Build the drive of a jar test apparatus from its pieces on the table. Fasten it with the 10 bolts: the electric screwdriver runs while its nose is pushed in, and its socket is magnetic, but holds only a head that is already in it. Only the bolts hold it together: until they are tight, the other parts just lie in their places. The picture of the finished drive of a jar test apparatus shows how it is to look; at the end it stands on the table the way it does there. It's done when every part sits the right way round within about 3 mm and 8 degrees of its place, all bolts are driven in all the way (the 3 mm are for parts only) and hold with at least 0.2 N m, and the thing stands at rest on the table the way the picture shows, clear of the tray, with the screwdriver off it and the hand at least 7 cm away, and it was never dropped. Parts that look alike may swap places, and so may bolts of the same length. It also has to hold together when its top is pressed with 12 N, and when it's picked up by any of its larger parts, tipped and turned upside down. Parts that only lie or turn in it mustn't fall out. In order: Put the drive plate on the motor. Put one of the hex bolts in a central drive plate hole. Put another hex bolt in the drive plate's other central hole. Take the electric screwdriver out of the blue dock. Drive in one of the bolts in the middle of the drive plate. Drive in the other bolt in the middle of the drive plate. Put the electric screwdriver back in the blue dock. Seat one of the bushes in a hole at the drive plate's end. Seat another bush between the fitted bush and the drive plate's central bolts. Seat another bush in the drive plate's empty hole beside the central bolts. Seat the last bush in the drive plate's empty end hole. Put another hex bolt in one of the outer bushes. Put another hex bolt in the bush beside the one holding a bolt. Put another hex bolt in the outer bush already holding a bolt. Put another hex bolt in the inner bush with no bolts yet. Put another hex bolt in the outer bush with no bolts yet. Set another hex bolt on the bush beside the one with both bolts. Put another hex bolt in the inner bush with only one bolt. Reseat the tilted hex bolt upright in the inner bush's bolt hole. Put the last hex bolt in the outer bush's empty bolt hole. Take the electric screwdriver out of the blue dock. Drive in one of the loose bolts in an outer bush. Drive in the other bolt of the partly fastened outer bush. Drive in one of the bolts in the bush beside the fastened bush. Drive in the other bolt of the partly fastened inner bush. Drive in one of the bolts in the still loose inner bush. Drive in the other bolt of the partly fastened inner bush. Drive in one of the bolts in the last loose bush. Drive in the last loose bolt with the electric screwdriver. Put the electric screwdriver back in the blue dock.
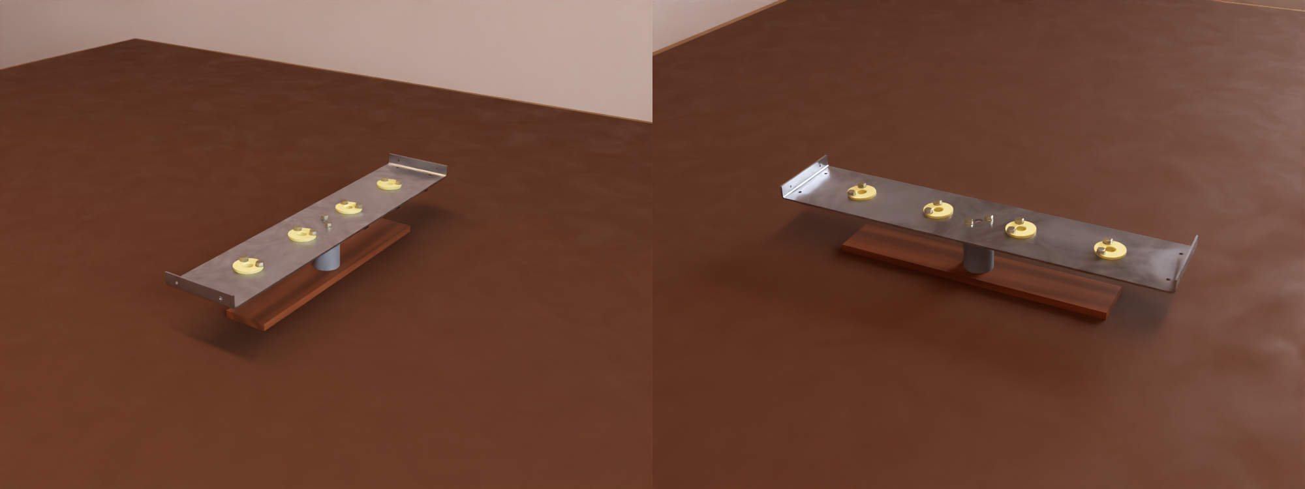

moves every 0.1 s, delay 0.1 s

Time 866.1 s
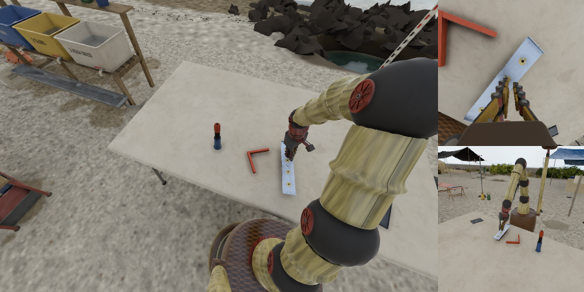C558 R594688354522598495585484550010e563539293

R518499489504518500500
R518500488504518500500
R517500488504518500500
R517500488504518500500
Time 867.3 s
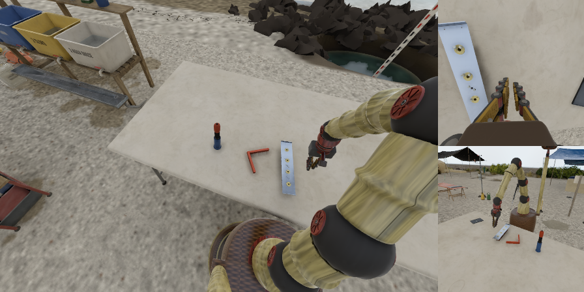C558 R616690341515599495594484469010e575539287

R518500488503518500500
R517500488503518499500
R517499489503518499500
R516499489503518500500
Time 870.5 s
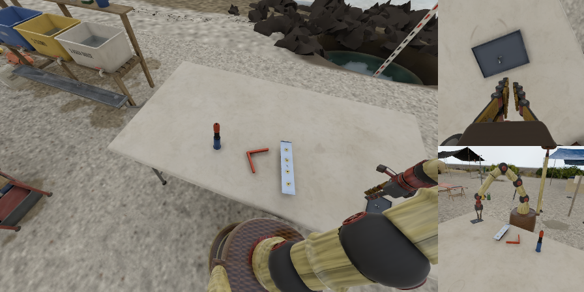C558 R679696306502600500419502442010e611550273

R516500489501519500500
R516500489500518500500
R516500489500518500500
R516503489500519501500
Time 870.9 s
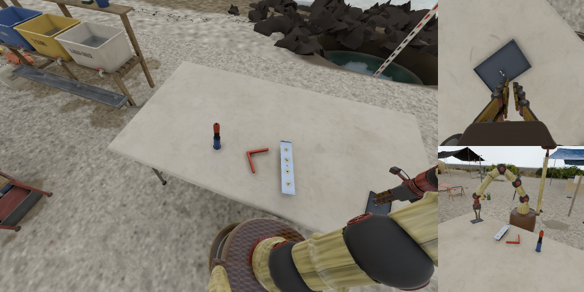C558 R686696302501600500406501467010e615553271

R516504489501519501500
R515508489501517500500
R512512490500514500500
R508514494500510500500
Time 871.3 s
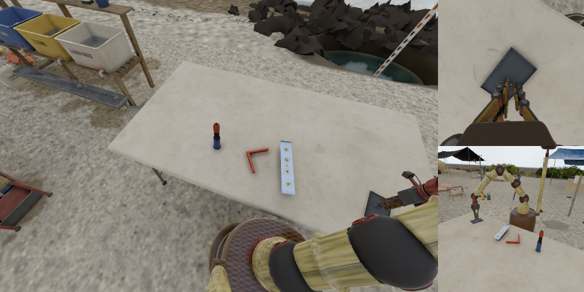C558 R693700298500600501400500493010e621557269

R503513497
R500509499
R498503499
hold
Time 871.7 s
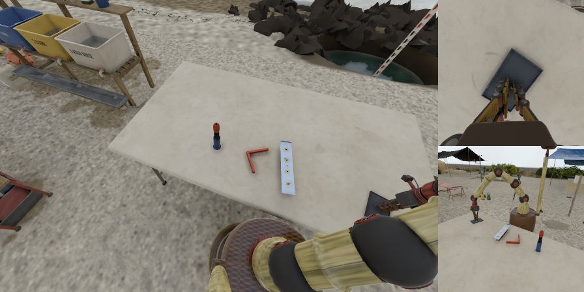C558 R695705297499600501400499499010e625561269

hold
hold
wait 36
R499499499
R500502499500501500500
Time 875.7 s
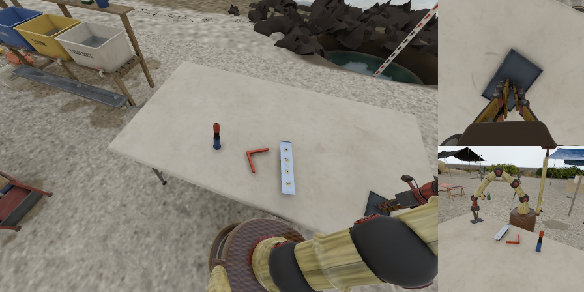C558 R695705297500600501400500499010e625561269

R500504499
R499504499
R499503499
hold
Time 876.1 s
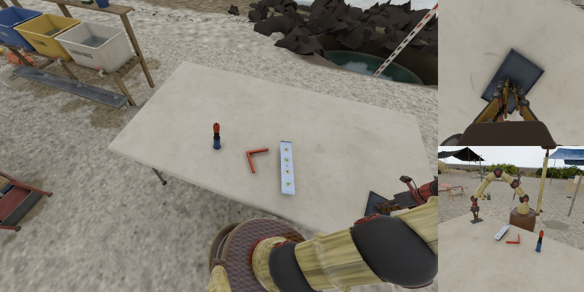C558 R695708296500600501400500500010e626562270

R500499500
R500500500500500500497
hold
R499497499
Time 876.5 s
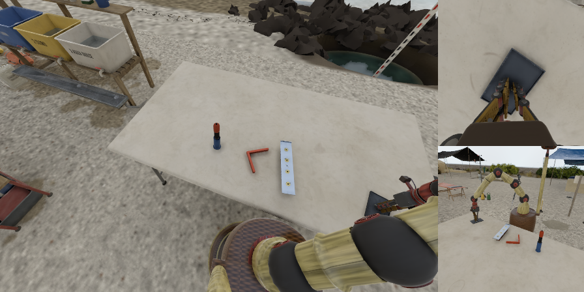C558 R695708297500600501400500500010e626562270

hold
R499500499500500500504
hold
hold
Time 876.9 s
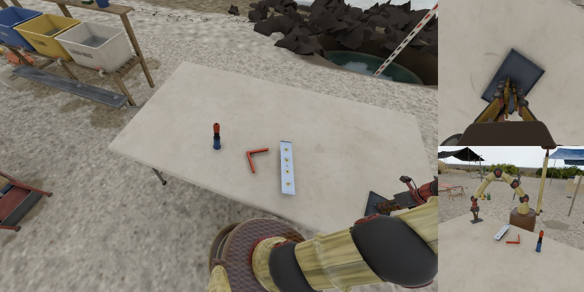C558 R695708297499600501400499500006e626562270

hold
hold
hold
hold
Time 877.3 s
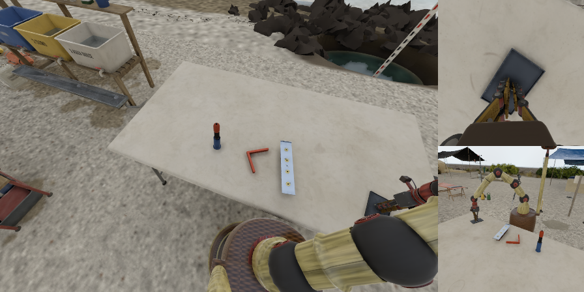C558 R695708297499600500400499500006e626563270

hold
hold
hold
hold
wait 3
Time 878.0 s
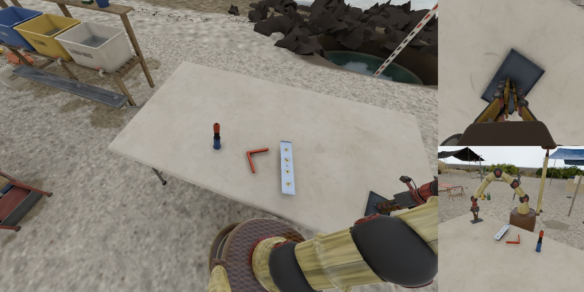C558 R695708297499600500400499500006e627563270

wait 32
R498499500
R498493502500498500500
R499488506500496500500
R500488514500491500500
